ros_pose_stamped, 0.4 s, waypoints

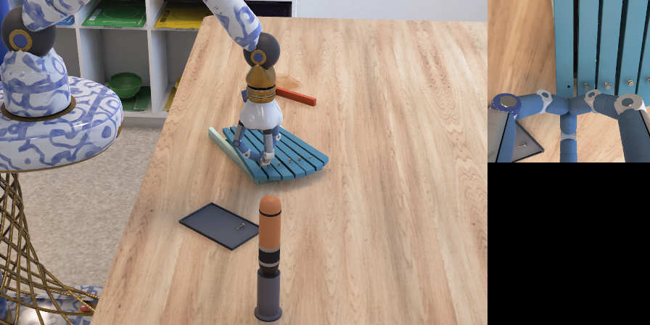R 546 -32 63, 0 1 -100, 99 -11 0, 0, tips 0 -8 132, 7 4 132, -7 4 132. Base. Camera 632 -1567 903, -7 87 -48, 100 8 0
pose: {position: {x: 0.5457, y: -0.0320, z: 0.0629}, orientation: {x: -0.744, y: -0.669, z: -0.002, w: 0.002}}
gripper: {position: 0.0000}
thumb: {thumb_x: 0.0000, thumb_y: -0.0082, thumb_z: 0.1324}
index: {index_x: 0.0065, index_y: 0.0037, index_z: 0.1324}
middle: {middle_x: -0.0073, middle_y: 0.0039, middle_z: 0.1322}
base: {forward: 0.0000, left: 0.0000, turn_left: 0.000}

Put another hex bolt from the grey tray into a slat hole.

pose: {position: {x: 0.5458, y: -0.0322, z: 0.0597}, orientation: {x: -0.746, y: -0.666, z: -0.001, w: 0.002}}
thumb: {thumb_x: 0.0000, thumb_y: -0.0032, thumb_z: 0.1285}
index: {index_x: -0.0003, index_y: -0.0001, index_z: 0.1268}
middle: {middle_x: -0.0006, middle_y: 0.0002, middle_z: 0.1267}
base: {forward: -0.0001, left: 0.0001, turn_left: 0.000}
